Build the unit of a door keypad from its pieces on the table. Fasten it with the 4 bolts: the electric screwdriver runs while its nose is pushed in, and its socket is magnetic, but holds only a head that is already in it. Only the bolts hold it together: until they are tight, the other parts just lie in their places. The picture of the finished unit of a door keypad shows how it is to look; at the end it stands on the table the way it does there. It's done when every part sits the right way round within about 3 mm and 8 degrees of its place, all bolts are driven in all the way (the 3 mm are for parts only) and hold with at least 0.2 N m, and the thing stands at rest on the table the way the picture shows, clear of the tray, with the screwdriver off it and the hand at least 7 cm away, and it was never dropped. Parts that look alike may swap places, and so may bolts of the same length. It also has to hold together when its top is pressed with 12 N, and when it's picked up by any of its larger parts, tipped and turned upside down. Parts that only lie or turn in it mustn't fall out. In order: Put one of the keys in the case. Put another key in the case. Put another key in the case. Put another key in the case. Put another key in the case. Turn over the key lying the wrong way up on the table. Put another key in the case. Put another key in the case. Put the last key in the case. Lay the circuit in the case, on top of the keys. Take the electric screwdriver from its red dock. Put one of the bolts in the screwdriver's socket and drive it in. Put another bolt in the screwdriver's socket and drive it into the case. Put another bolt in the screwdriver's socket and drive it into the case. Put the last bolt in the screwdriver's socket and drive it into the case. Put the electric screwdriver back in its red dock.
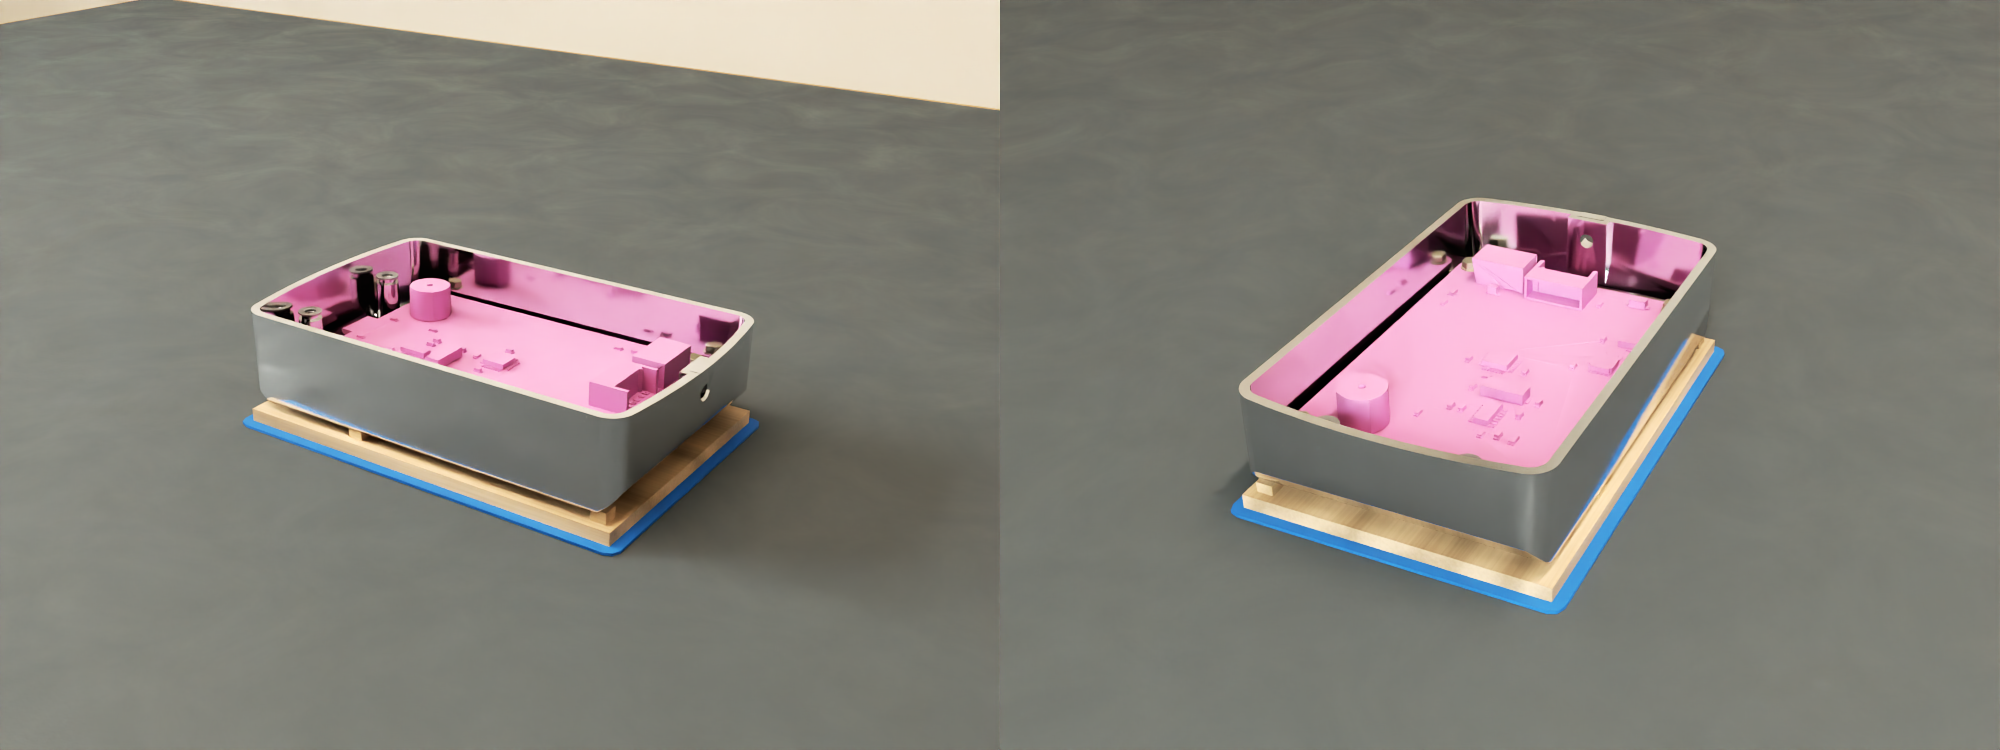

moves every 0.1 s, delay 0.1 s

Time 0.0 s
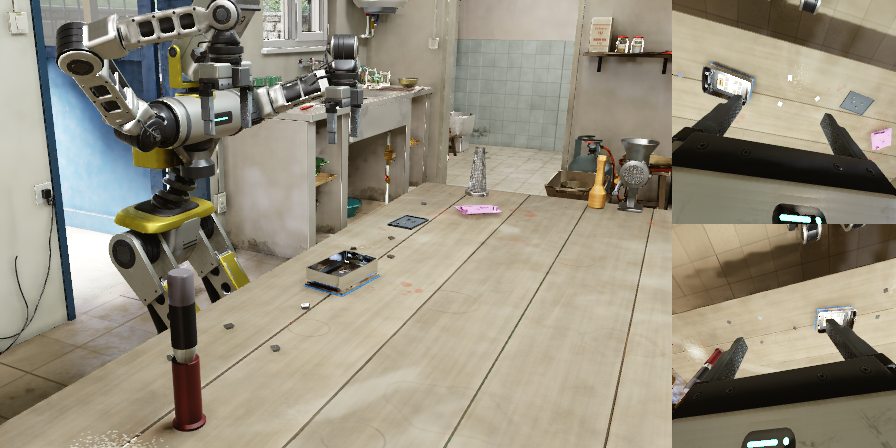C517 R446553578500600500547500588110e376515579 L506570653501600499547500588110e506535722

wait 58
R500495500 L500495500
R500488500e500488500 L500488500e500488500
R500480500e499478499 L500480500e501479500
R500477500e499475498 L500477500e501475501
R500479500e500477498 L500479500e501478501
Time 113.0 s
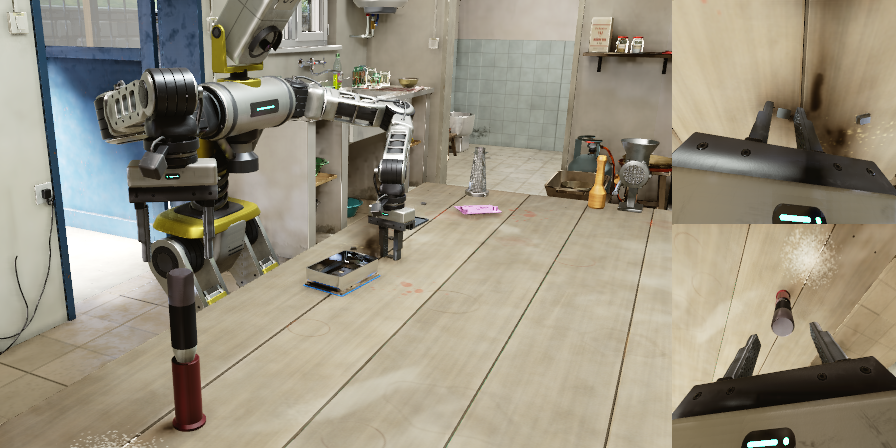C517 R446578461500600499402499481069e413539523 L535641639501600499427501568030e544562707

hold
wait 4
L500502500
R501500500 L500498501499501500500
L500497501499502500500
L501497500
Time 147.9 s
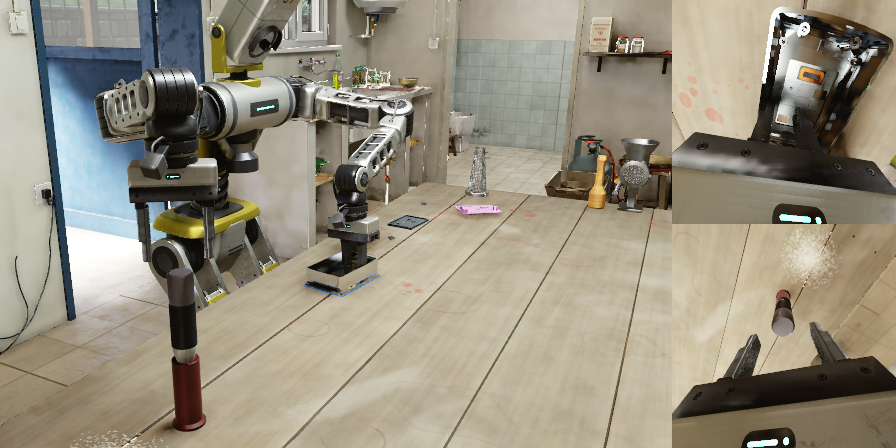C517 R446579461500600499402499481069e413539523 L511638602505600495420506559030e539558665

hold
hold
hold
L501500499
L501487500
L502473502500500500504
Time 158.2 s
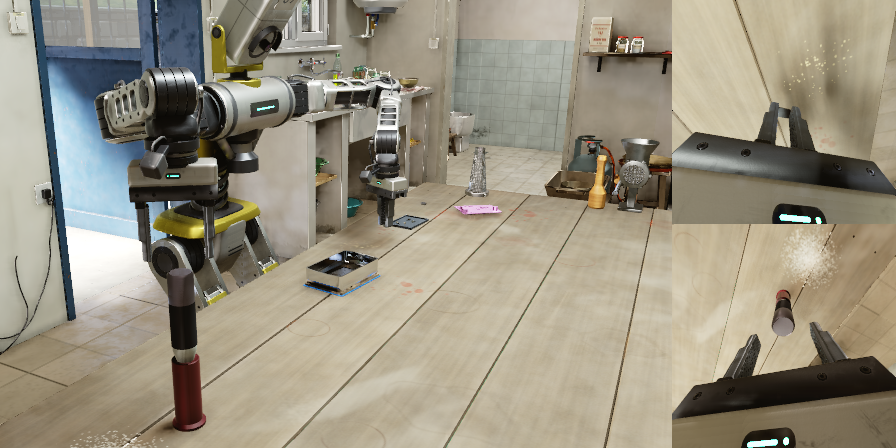C517 R446578461500600499402499481069e413539523 L533627661501600500443501582017e536549732

L485500455499492500500
L484500454499493500500e514502451
Re502502500 L484500454499493500500
L485501454499493500500e507503450
L485501455500493500500
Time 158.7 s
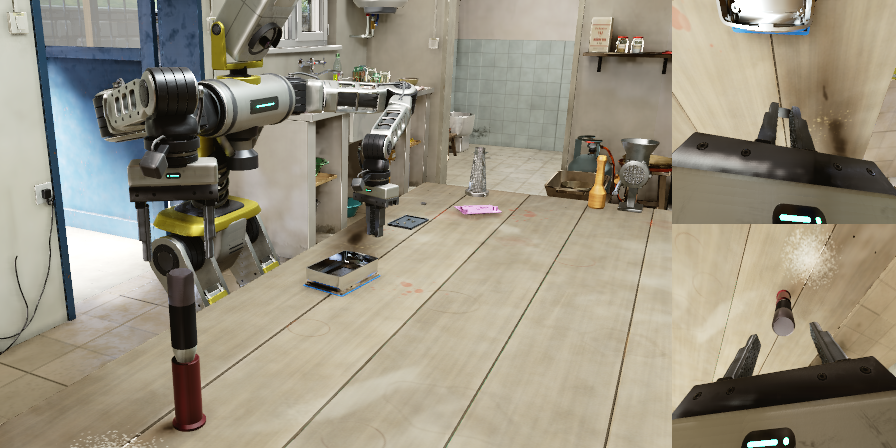C517 R446579461499600499402499481069e412538523 L524627636500600499432501573017e545550705

L485498454500493500500
L484501455500492500500
L485502457499492500500
L487502461499493500500
L490506471499495500500
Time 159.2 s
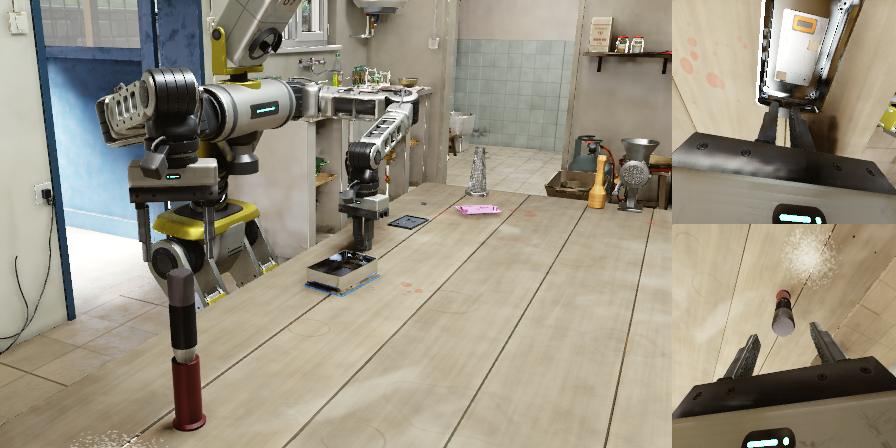C517 R446579461500600499402499481069e413540523 L516627612500600500422500562017e544553678

L493508480
L497506490500499500500
hold
hold
hold
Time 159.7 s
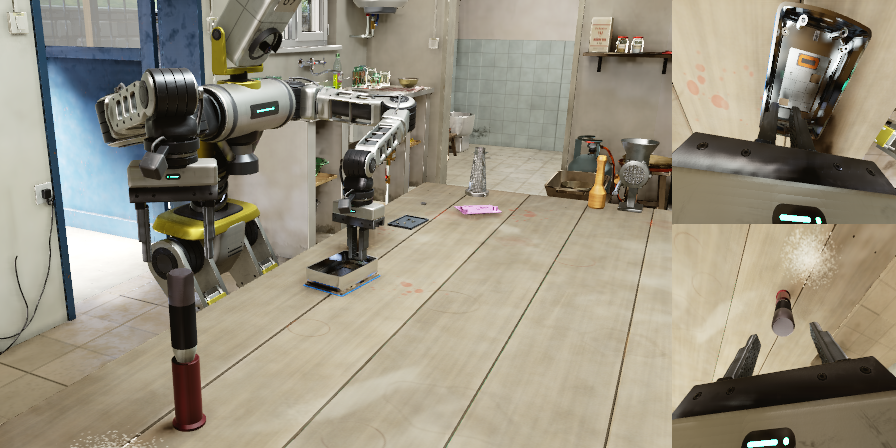C517 R446579461500600499402499481069e413540523 L513630604500600499419500559017e541556668

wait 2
L500501500
L501507500500500497500
L502514500500500494500
L501515500500500495500
L501513501500500497500
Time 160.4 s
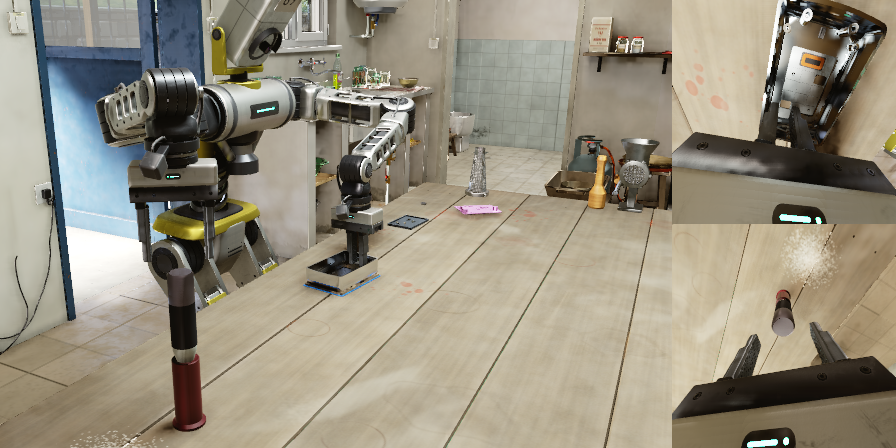C517 R446579461500600499402499481069e413540523 L513634604505600500420505559017e540556667

L500511501
L500509500
L500505500
hold
hold
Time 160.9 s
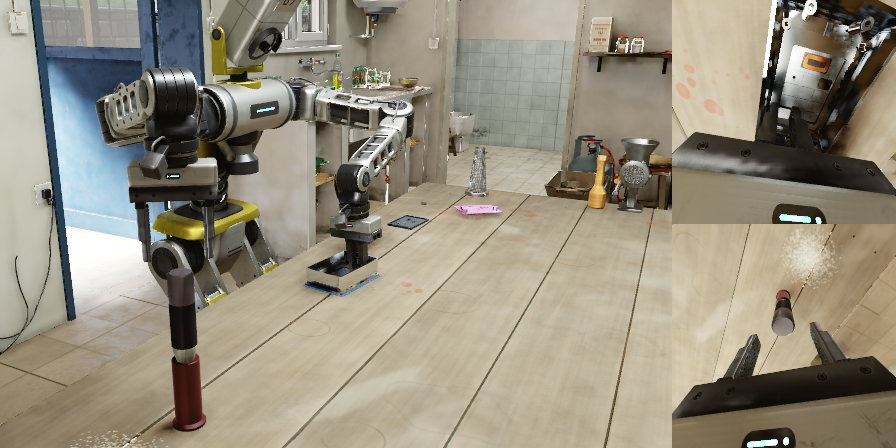C517 R446578461500600499402500481069e413540523 L514638604507600499420506559017e539559666

hold
hold
L500502500
L500503500
L500504500
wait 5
L499503500
L498502500
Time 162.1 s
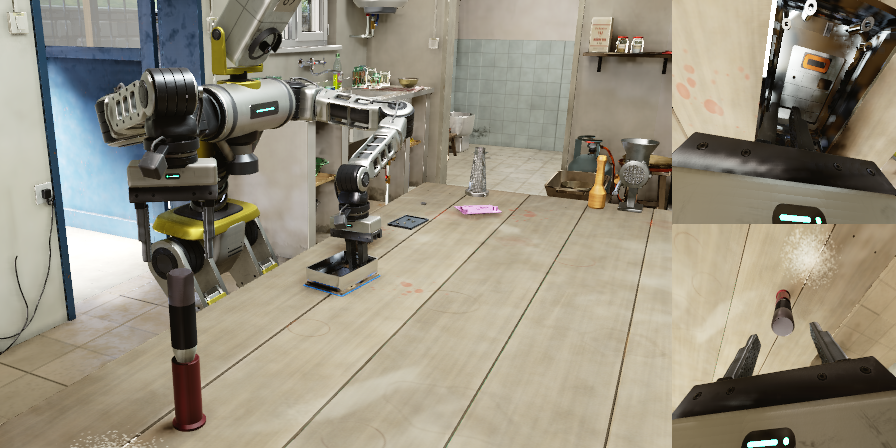C517 R446579461500600499402500481069e413540523 L513638604507600500420506559017e539559666

L497502500
L496502500
hold
hold
L498502500498500502500
L499502500496500503500
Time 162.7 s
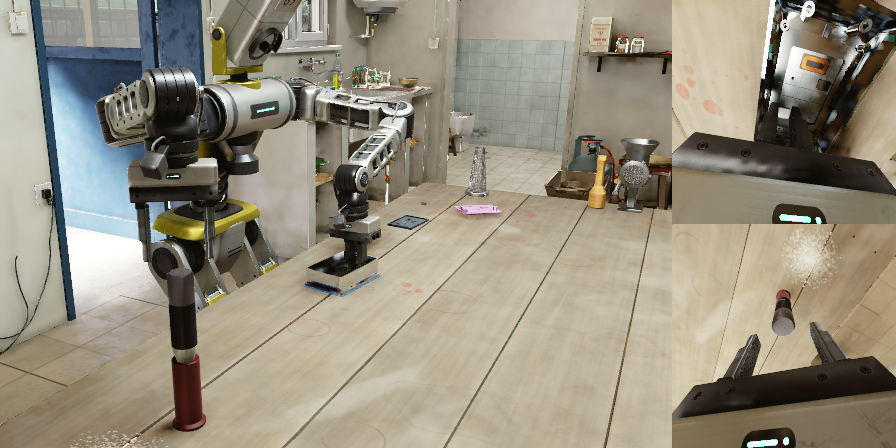C517 R446579461500600499402499481069e413540523 L513638604508600499420506559016e539559666

hold
hold
hold
hold
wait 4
L499502500500500501514
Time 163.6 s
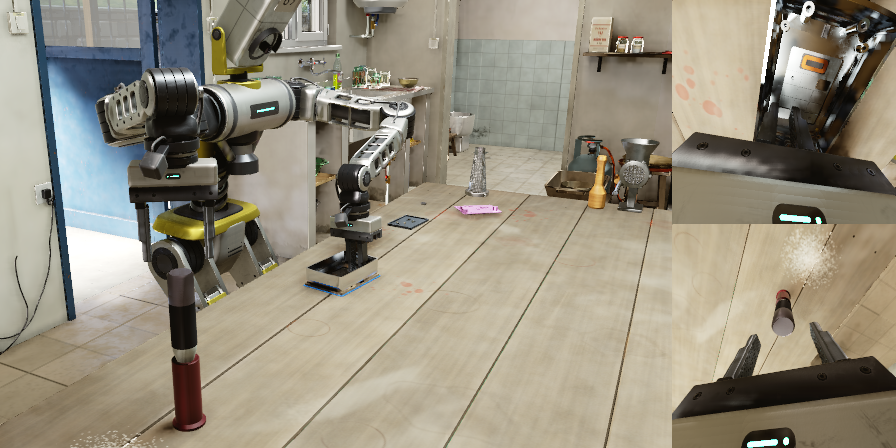C517 R446579461500600499402499481069e413540523 L513638604505600496419506559017e540559668

L499502500500500501504
hold
hold
L501499500
L501486500
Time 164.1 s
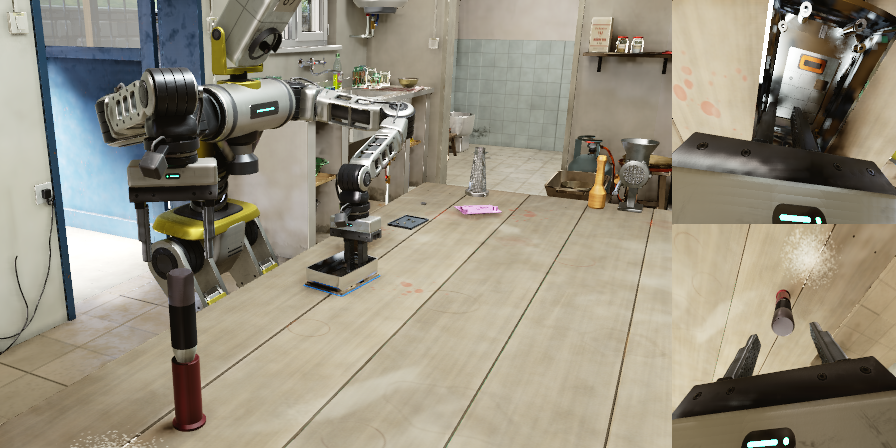C517 R446579461500600499402499481069e413540523 L513638604504600496420505559021e540560668

L501472503500499500500
L504470517500493500500
L508478531500486500504e510482531
L512489542499482500500
L514498548500479500500
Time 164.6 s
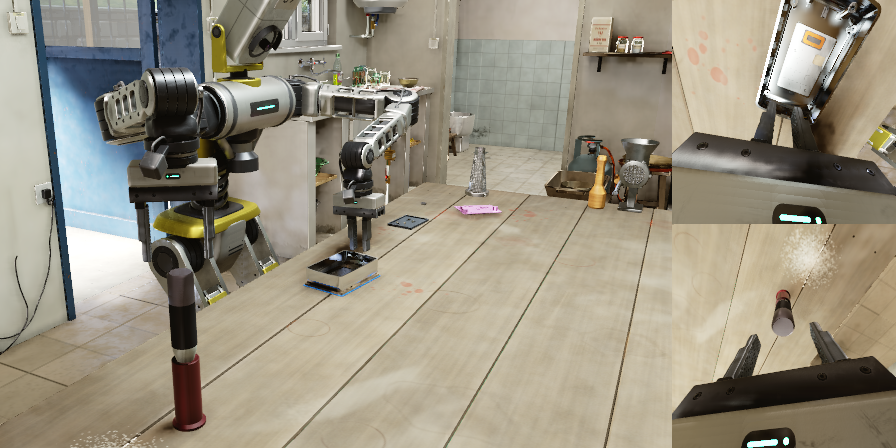C517 R446578461500600499402499481069e413539523 L515626614505600496412506547025e543553676

L514502550500478501500
L514500549500478501500
L514500550500478501500
L514501551500478500500
L515501551500479500500
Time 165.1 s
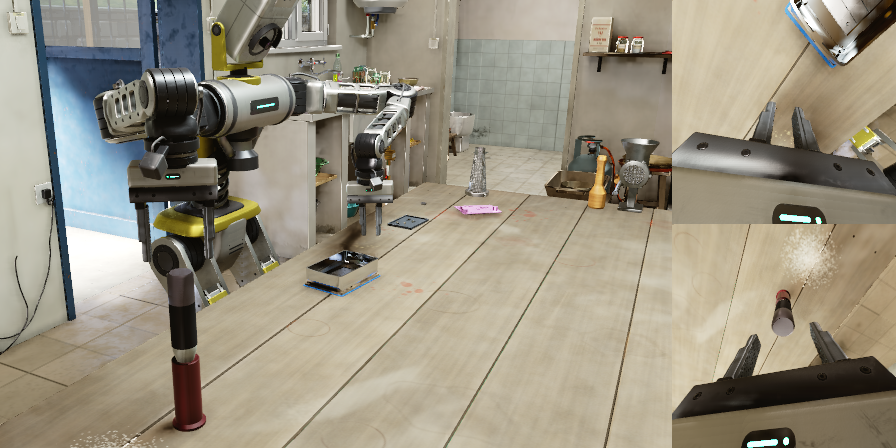C517 R446579461500600500402500481069e412539523 L524626641505600497400505507025e545551705

L515500550500479501500
L514500549500478501500
L514500550501478501500
L514500551501478500500
L514500551500478500504
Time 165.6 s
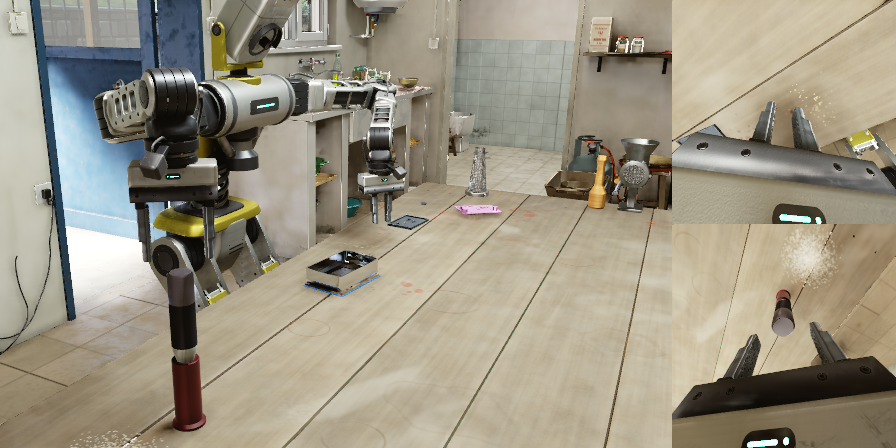C517 R446579461500600500402500481069e412539523 L532626669504600498406503466025e533551736

L514500550500478501500
L514500549500479501500
L514501549500479500500e459503530
L514501550500478500500
L515500550500478501500e462504520
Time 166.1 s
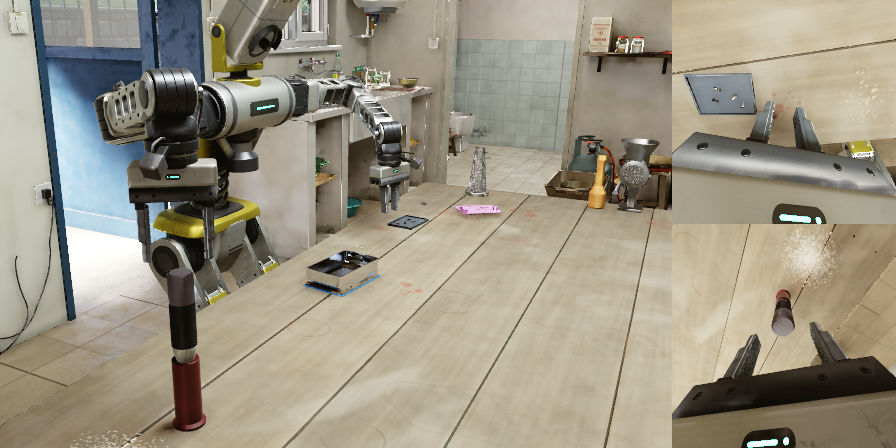C517 R446579461500600500402499481069e413539523 L540626696504600499428502431029e511550758

L515500550500478501503
L514500550501478500500e470503511
Re499496500 L513500550501478500496
L514500550500479501500e479503506
L515500550500479501497
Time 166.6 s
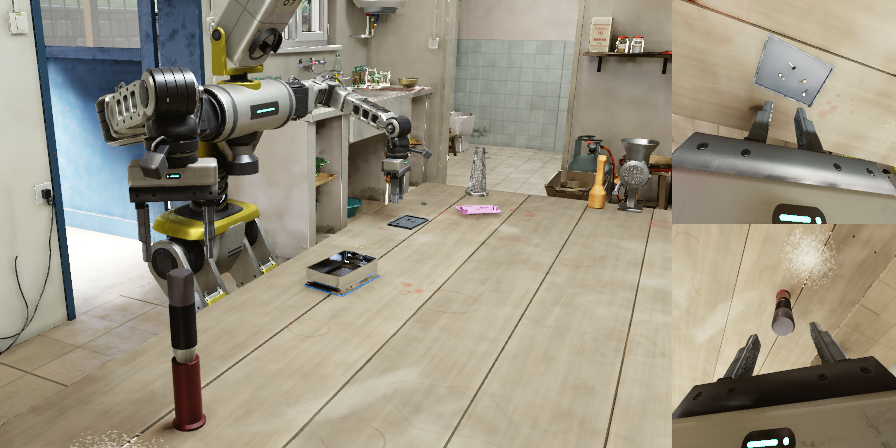C517 R446578461500600500402499481069e413540523 L548626724503600500462501407032e493551766

L514501550500478500500
L514501549500478500500
L513504546500478500508e498503500
Re499497500 L513508542500479500500
L511515535500481500500
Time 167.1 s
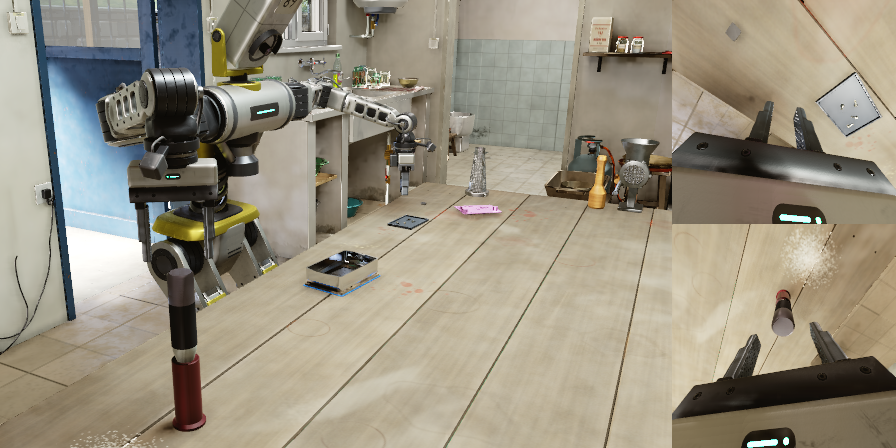C517 R446579461500600500402499481069e413540523 L556627751502600500503500400030e488552768

L509520529501484500500
L506522522501487500500
L505519515500490500500
L503511508500494500500
hold
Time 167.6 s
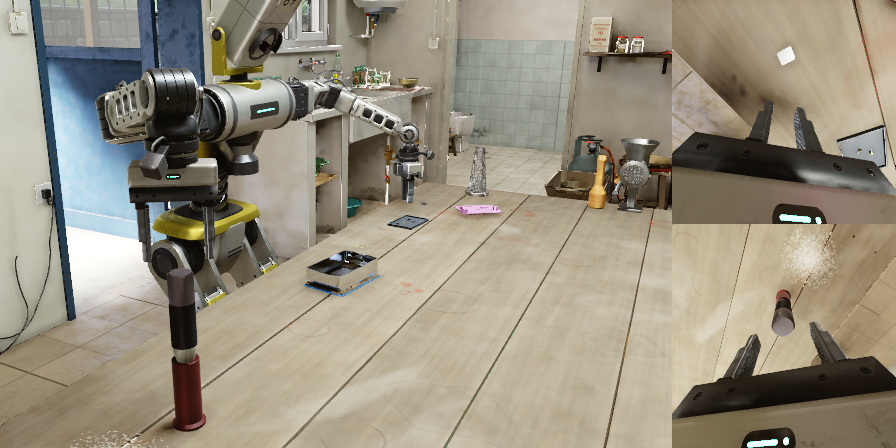C517 R446579461500600499402499481069e413539523 L560637764501600500529500404030e494552766

hold
hold
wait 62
L501500501500499500500
L506500503500492500500
L512500506500483500500
